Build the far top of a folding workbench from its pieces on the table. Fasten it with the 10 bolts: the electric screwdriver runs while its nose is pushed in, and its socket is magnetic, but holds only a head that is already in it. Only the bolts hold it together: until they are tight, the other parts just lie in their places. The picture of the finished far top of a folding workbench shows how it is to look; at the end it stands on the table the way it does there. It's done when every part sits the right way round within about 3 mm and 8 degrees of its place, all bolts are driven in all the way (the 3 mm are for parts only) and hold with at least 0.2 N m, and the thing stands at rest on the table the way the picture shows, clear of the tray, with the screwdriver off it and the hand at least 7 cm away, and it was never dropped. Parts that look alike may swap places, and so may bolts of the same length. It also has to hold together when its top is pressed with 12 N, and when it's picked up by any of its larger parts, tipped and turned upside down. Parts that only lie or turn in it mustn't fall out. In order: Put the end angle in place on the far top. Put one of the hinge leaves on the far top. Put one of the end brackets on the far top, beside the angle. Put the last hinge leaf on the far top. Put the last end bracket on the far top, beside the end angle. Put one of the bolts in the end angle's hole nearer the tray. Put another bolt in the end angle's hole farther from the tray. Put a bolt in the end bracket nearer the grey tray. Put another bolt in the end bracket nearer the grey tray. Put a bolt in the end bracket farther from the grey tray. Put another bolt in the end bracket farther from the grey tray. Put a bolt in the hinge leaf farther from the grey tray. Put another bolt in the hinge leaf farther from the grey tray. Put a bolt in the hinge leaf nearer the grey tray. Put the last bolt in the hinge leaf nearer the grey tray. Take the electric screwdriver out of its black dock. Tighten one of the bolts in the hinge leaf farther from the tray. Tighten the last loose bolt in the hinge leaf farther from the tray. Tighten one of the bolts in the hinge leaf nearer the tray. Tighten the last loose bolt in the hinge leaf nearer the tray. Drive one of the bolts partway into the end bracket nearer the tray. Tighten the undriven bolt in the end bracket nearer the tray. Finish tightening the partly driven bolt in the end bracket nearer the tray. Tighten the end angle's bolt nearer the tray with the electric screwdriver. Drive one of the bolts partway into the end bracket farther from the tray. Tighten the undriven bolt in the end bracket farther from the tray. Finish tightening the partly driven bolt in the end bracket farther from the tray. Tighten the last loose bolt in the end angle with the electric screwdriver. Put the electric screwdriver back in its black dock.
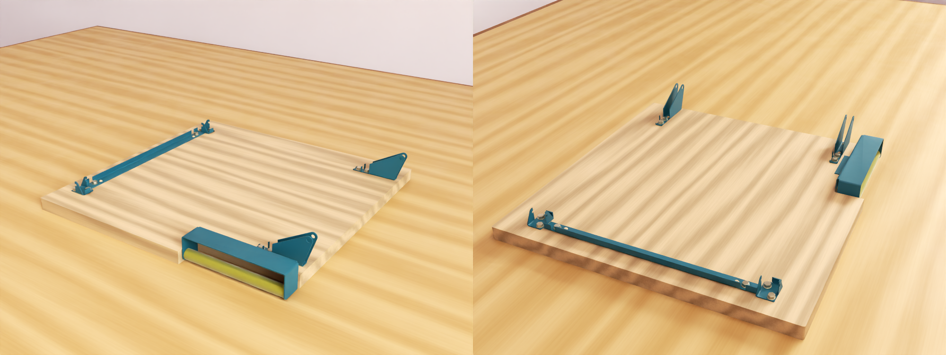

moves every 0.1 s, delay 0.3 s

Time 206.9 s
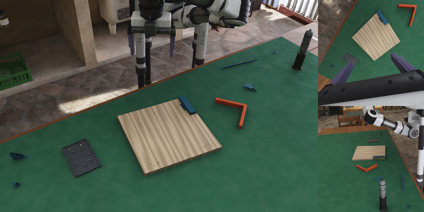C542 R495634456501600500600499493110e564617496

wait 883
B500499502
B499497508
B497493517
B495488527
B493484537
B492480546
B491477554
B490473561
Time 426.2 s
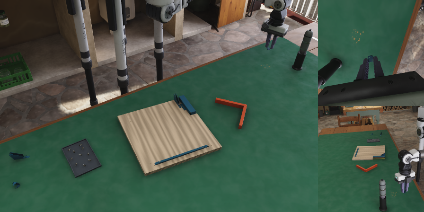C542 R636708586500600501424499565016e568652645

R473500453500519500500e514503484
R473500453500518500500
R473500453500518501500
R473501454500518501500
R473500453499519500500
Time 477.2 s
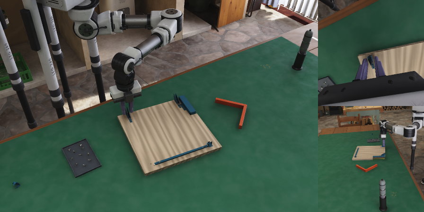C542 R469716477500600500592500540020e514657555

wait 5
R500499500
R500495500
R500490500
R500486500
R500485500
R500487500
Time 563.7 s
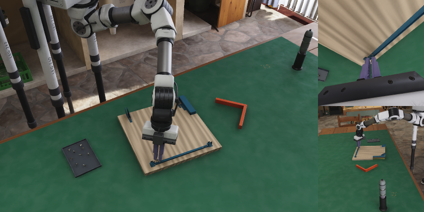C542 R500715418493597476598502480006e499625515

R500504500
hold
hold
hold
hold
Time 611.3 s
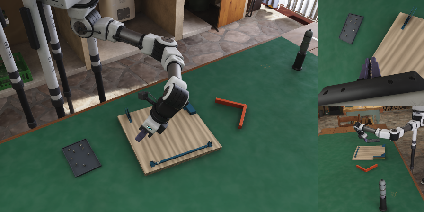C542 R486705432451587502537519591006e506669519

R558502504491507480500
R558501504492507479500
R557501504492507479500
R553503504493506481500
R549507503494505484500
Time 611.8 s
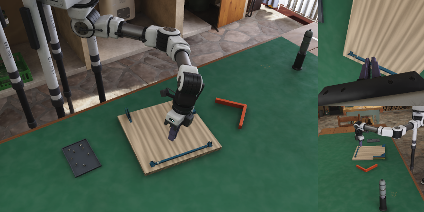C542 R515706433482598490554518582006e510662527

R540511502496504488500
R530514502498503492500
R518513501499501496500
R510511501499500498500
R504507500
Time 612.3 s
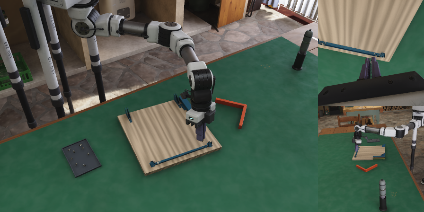C542 R540709435508598481566509575006e512660533

hold
R500501500
hold
R500500500
hold
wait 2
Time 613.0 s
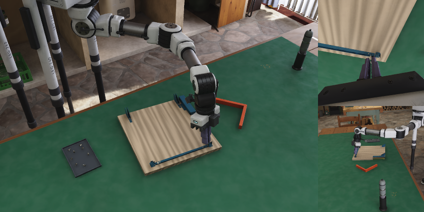C542 R544713435511597480566508574006e512662534

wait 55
R498503502503500500500
R496505504506500500500
R495508504507500500500
R496509503506500500500
R498508502504500500500
R500505500
R500503500
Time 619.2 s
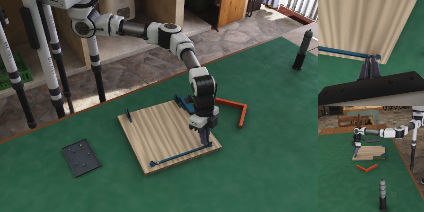C542 R542715436511598486567504575006e511661532

hold
hold
hold
hold
hold
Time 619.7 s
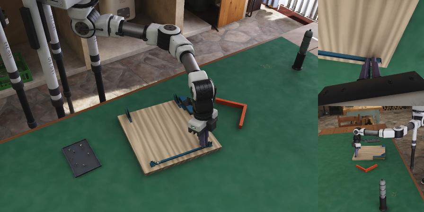C542 R542718437511599489566501575006e511662530

hold
hold
hold
hold
hold
hold
R500501500
R500503500
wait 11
R500500500500500500515
R500500500500500500505
hold
hold
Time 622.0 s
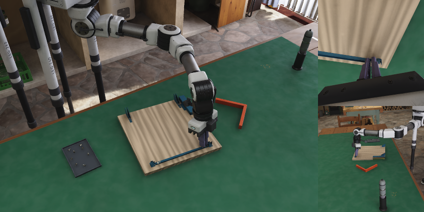C542 R542718437511599489566501575006e511662530

hold
hold
hold
hold
hold
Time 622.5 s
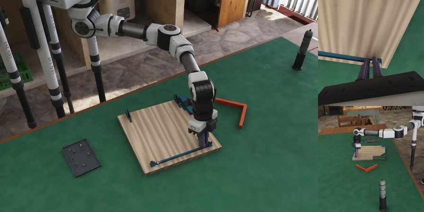C542 R542718437511599489566501575011e511662530

hold
hold
R500499500
R500494499
R501488499
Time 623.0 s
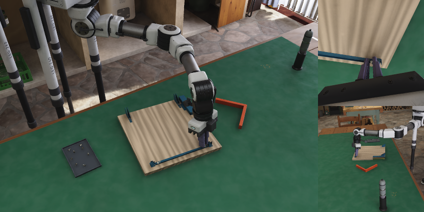C542 R542718437511599489566501575011e511662530

R503484498
R504485497
R502490497
R501496499
hold
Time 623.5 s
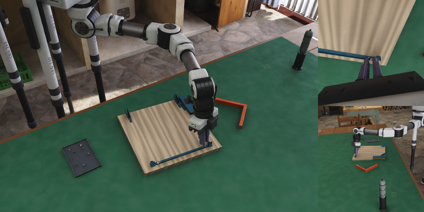C542 R542714437511599489567501575011e511660530

hold
hold
hold
hold
hold
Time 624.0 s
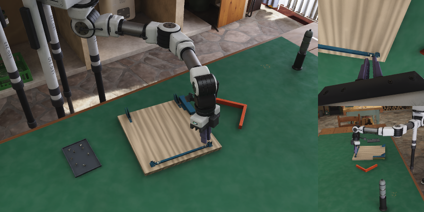C542 R543712436511599489566501575011e510659529

hold
hold
hold
hold
hold
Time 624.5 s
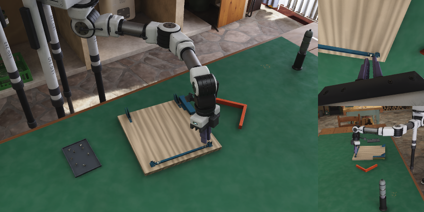C542 R543712436511599489566501575011e510659529

hold
hold
hold
hold
hold
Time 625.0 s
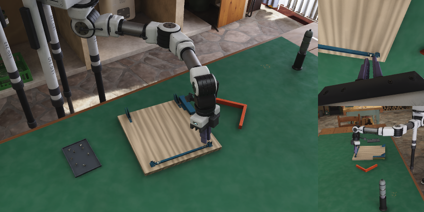C542 R543712436511599489566501575011e510659529

hold
hold
hold
hold
hold
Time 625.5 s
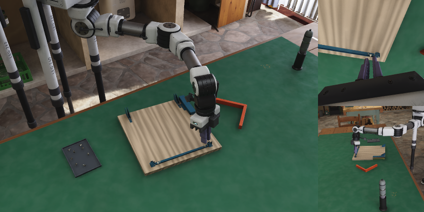C542 R543712436511599489566501575011e510659529

hold
hold
hold
hold
hold
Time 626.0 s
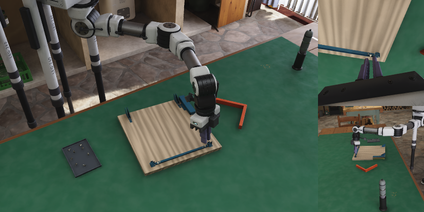C542 R543712436511599489566501575011e510659529

hold
hold
hold
hold
hold
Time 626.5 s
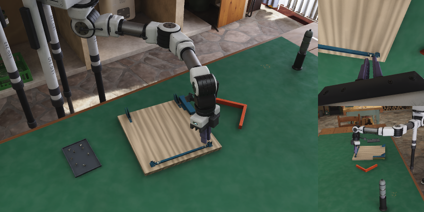C542 R543712436511599489566501575011e510659529

hold
hold
hold
hold
hold
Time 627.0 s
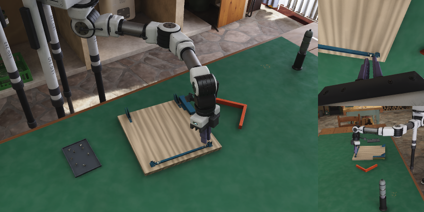C542 R543712436511599489566501575011e510659529

hold
hold
hold
hold
hold
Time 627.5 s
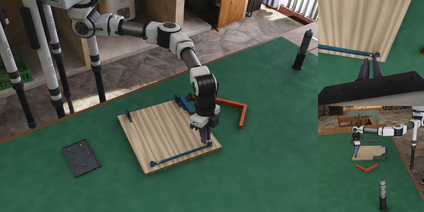C542 R543712436511599489566501575011e510659529

hold
hold
hold
hold
hold
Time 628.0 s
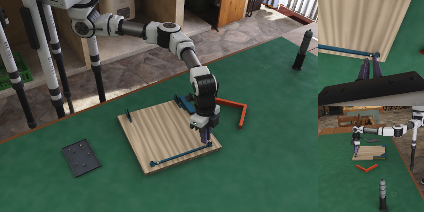C542 R543712436511599489566501575011e510659529

hold
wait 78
Re500489501
Re500477501
Re499469500
Re497469498
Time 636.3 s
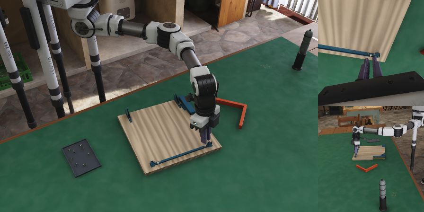C542 R543712436511599489566501575011e510659529

Re495470496
Re492471495
Re490467493
Re489464492
Re489464492
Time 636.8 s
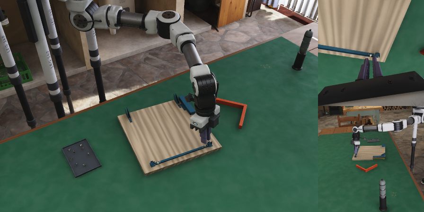C542 R543712436511599489566501575011e510646528

Re489464492
Re489464492
Re489464492
Re489464492
Re489464492
Re489464492
Re489464492
Re489464492
Re489464492
Re489464492
Re489464492
Re489464492
Re489464492
Re489464492
Re489464492
Re489464492
Re489464492
Re489464492
Re489464492
Re489464492
Re489464492
Re489464492
Re489464492
Re489464492
Re489464492
Re489464492
Re489464492
Re489464492
Re489464492
Re489464492
Re489464492
Re489464492
Re489464492
Re489464492
Re489464492
Re489464492
Re489464492
Re500495500
Re499484498
Re497473496
Re495470494
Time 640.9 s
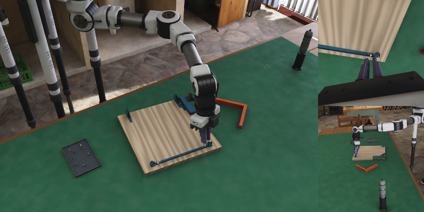C542 R543712436511599489567501575011e510646528

Re493470492
Re492472491
Re490473489
Re489474488
hold
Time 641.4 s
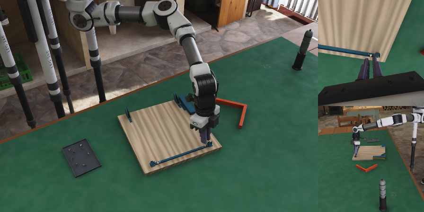C542 R543712436511599489566501575011e509635526

hold
hold
Re499497498
hold
hold
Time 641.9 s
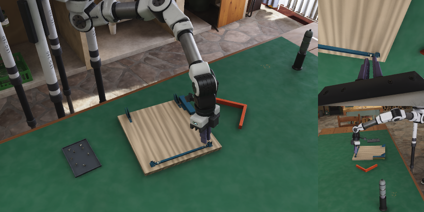C542 R543712436511599489566501575011e505625522

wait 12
R500500500500500500506
R497497500500499500500
R493493500499498500500e501497505
R485490498497495502500e504499512
R476489497495491504500e507501518
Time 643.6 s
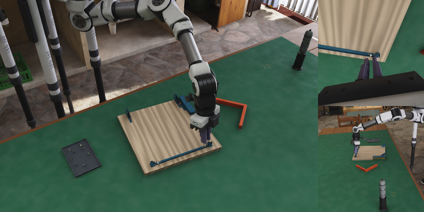C542 R543712436511599489566501575011e505625522

R465490495492485508500
R455492492489480511500
R449495491487476513500
R446497491486475515500e502494521
R445499492487474518500e506504522
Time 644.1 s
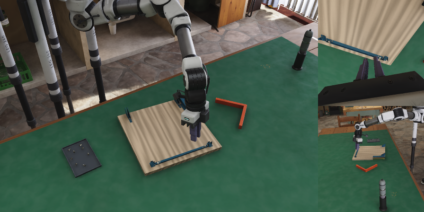C542 R531707434506598482553512584017e506623528

R445499492488474520500
R446498491488474521500
R445499491489475522500e503505512
R446499491490476523500e504508510
R446498491491477524500
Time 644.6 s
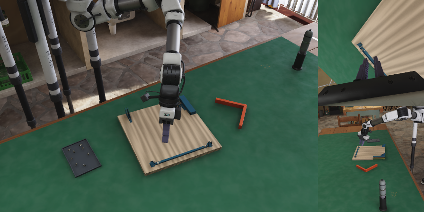C542 R504706430492591460504541591017e508621538

R447497492492478525500e500500500
R448498492493479525500e498497495
R451498493494481524500e498499492
R452498494495484524500e505519497
R453499494495485524500
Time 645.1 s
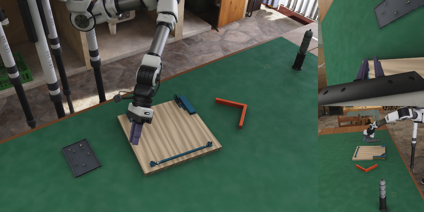C542 R476705426478577440451544575017e508621540

R454499494495485526500
R453498493495485526500
R455501493496488524500
R459507493497490520500
R466517495498494514500
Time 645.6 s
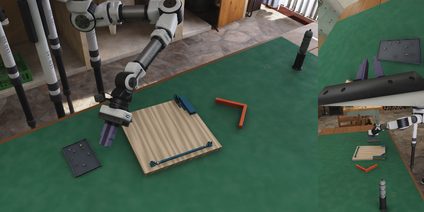C542 R452704422468559426418521553017e512639541

R472524497499497508500e484552496
R479526499
R484523499
R489518499
R493512499
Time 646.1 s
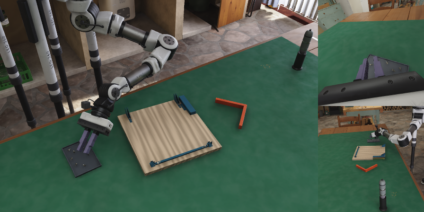C542 R434711420463547420409500541017e508680541

R497507500
hold
hold
hold
hold
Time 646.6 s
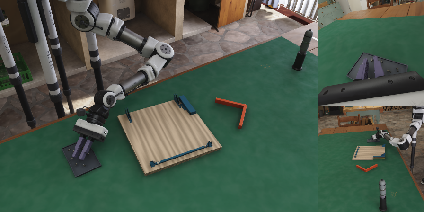C542 R429718420464547420409500541017e503689540

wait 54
R500500500500499500497
R499500498500499500507
R498501496
R497503494
R496504493e499500492
R497504494
R499504497
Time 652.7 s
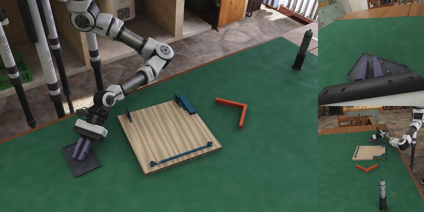C542 R429718419464547420409500541014e503690540

R499504499
R499503500
R499502500
hold
hold
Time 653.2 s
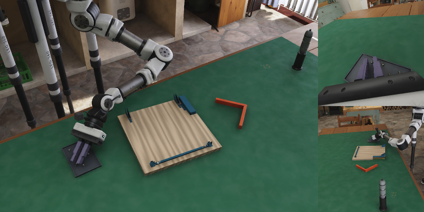C542 R428720417464547420409500541014e502691537

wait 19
R500500500500500500497
hold
hold
hold
R500500500500500500497
hold
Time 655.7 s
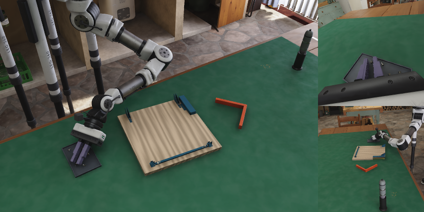C542 R428720417464547420409500541013e502692537

R500500500500500500497
hold
hold
R500500500500500500508
hold
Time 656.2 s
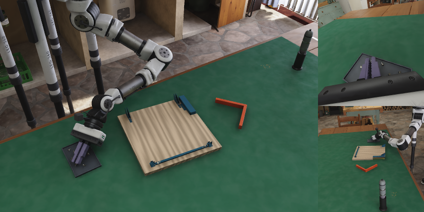C542 R428720417464547420409500541005e502692537

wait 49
R501498500
R501495500
R505488500
R508481500
R515474499500501499500
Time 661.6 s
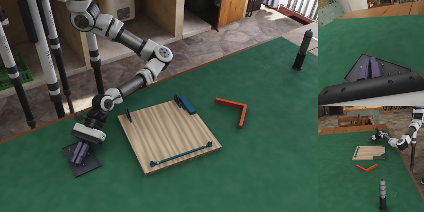C542 R428720417464547420409500541006e502691537

R519470498500502497500
R523471498500504492500e518446497
R525477499501506486500
R527487499501510480500
R527495499502513475500
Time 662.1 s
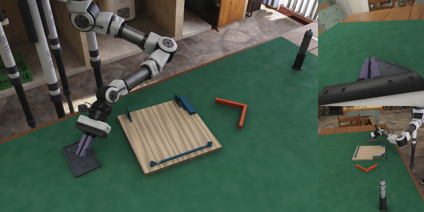C542 R434708416464548420409503542006e507681537

R527501499502516472500
R527502500503517471500e489416480
R528502500504518471500e483425481
R529501499504519472500e485451486
R528502500505521473500e490476492
